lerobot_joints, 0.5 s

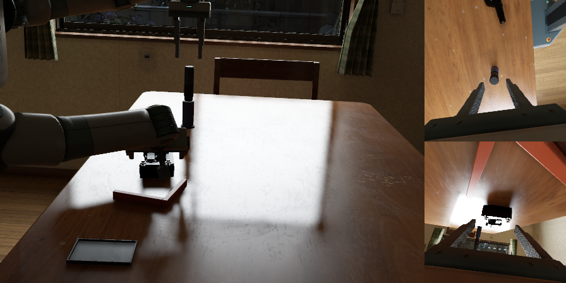R joints 64 46 -77 96 124 -55 109, 573 -82 63, -13 83 -53, -99 -16 0, 113. L joints 98 55 -80 96 -84 105 -49, 608 375 246, 0 0 -100, -100 3 0, 62. Torso joints 618. Base. Camera 748 -1251 490, -3 95 -31, 100 5 4
{"right_j1.pos": 63.5, "right_j2.pos": 46.4, "right_j3.pos": -76.6, "right_j4.pos": 96.3, "right_j5.pos": 124.4, "right_j6.pos": -55.0, "right_j7.pos": 109.3, "right_grip.pos": 88, "left_j1.pos": 97.6, "left_j2.pos": 54.5, "left_j3.pos": -80.4, "left_j4.pos": 95.7, "left_j5.pos": -83.6, "left_j6.pos": 104.8, "left_j7.pos": -49.2, "left_grip.pos": 49, "t1.pos": 618.4, "forward.pos": 0.0, "left.pos": 0.0, "turn_left.pos": 0.0}

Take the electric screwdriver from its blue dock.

{"right_j1.pos": 63.8, "right_j2.pos": 46.4, "right_j3.pos": -77.0, "right_j4.pos": 96.3, "right_j5.pos": 124.6, "right_j6.pos": -54.9, "right_j7.pos": 109.2, "right_grip.pos": 88, "left_j1.pos": 98.3, "left_j2.pos": 54.8, "left_j3.pos": -83.0, "left_j4.pos": 96.4, "left_j5.pos": -83.7, "left_j6.pos": 102.7, "left_j7.pos": -49.0, "left_grip.pos": 49, "t1.pos": 615.8, "forward.pos": 0.0, "left.pos": 0.0, "turn_left.pos": 0.0}
